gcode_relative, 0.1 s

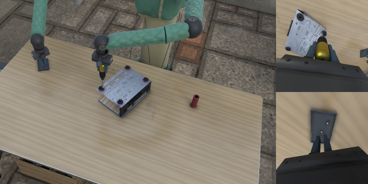R 734 -634 37, 0 0 -100, -81 59 0, 12. L 863 -122 293, 0 0 -100, 0 -100 0, 37. Base. Camera 1972 364 1554, -62 -15 -77, -31 95 7

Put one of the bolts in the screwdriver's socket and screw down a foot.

T1 G91 G1 X0.0 Y0.3 Z-2.8 A0.0 B0.0 C-0.2 S12.0
T2 G91 G1 X0.0 Y0.0 Z0.0 A0.0 B0.0 C0.0 S1.5
